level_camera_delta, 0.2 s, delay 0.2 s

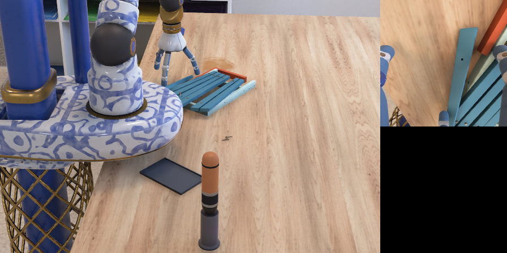R -58 856 1923, 0 100 0, 67 0 -74, 142, tips 0 -82 147, 71 41 147, -71 41 146. Base. Camera 903, 0 48 88, 100 0 0

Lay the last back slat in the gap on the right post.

R500500500500500500500t500501500i499499500m501501500 B500500500
